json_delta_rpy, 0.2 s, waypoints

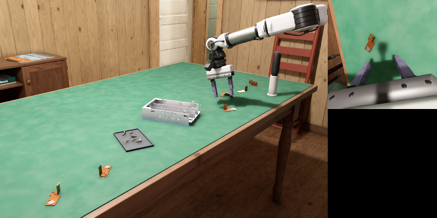R 595 416 815, -28 1 -96, 93 27 -27, 62. Base. Camera -95 1542 1224, 64 -68 -35, -73 -68 0

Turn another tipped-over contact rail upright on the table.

{"arm": {"position": {"x": 5.0, "y": -7.9, "z": -0.9}, "rotation": {"roll": -4.3, "pitch": -2.1, "yaw": -1.9}}, "base": {"forward": 0.1, "left": 0.0, "turn_left": 0.0}}
